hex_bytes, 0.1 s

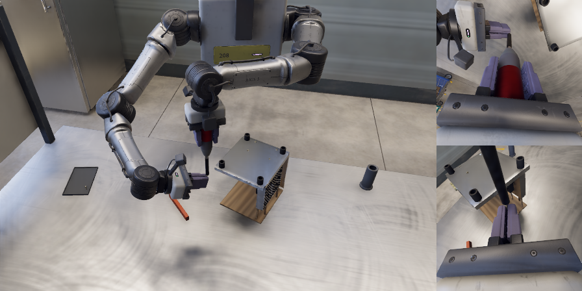R -51 740 724, 91 28 30, 32 0 -95, 2. L -37 579 729, 0 100 -1, 95 0 30, 34. Base. Camera 960, 0 64 77, 100 1 0

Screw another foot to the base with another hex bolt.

7FA8047F8800800800FFF800800800800800800FFF800800800
